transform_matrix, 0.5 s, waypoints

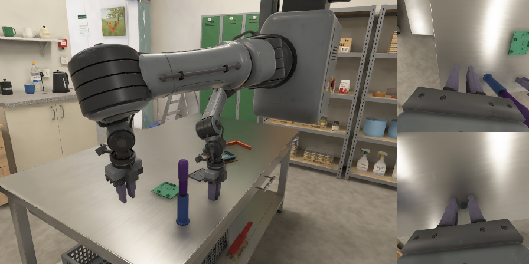R 257 -1 15, -1 -1 -100, -1 -100 1, 28. L 382 341 142, 13 -16 -98, -17 -98 13, 20. Base. Camera -153 820 561, 49 -82 -29, -85 -52 3
right matrix: 1.000 -0.005 -0.005 0.257 -0.006 -1.000 -0.012 -0.001 -0.005 0.012 -1.000 0.015; gripper: 0.028
left matrix: 0.978 -0.168 0.127 0.382 -0.147 -0.977 -0.156 0.341 0.150 0.133 -0.980 0.142; gripper: 0.020
base: 0.000 0.000 0.000

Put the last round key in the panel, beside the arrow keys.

right matrix: 1.000 -0.006 -0.004 0.256 -0.006 -1.000 -0.012 -0.001 -0.004 0.012 -1.000 0.011
